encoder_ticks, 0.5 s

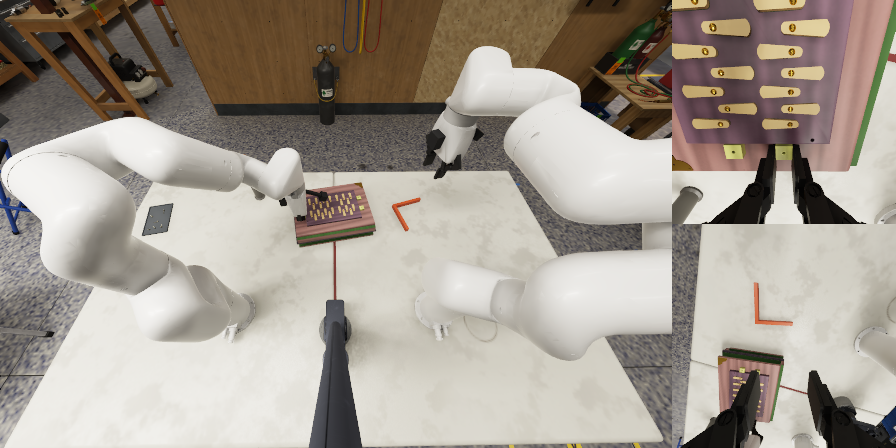R joints -17 -28 17 126 8 82 67, 400 -298 330, 0 1 -100, -94 -34 0, 50. L joints 52 -4 -20 145 -2 39 -46, 389 129 102, 0 0 -100, -98 -18 0, 16. Camera -91 -1 794, 53 -1 -85, -1 -100 0
1857,1726,2241,3477,2143,2977,2810,50,2635,2000,1818,3693,2021,2495,1519,16

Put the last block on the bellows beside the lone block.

1857,1726,2241,3477,2143,2977,2810,50,2635,2000,1818,3693,2021,2495,1519,31
